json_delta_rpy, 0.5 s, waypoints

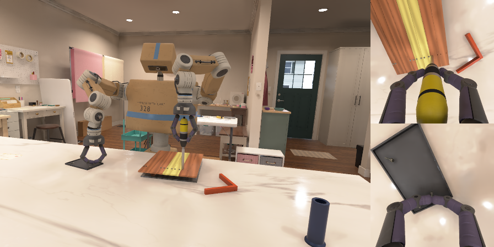R 446 -169 10, -7 -8 -99, -76 65 0, 0, tips 0 -8 130, 0 6 130. L 459 265 175, 0 1 -100, 9 100 1, 25, tips 0 21 146, 0 -21 146. Base. Camera 1324 480 378, -96 -23 -16, -24 97 4

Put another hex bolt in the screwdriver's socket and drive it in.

{"right": {"thumb": {"thumb_x": 0.0, "thumb_y": 2.8, "thumb_z": -1.5}, "index": {"index_x": 0.0, "index_y": -3.1, "index_z": -1.9}}, "left": {"position": {"x": -0.3, "y": -0.5, "z": -5.6}, "rotation": {"roll": 0.0, "pitch": 0.1, "yaw": 0.0}, "grip": 0.08, "thumb": {"thumb_x": 0.0, "thumb_y": -23.6, "thumb_z": -10.7}, "index": {"index_x": 0.0, "index_y": 33.2, "index_z": -16.0}}}
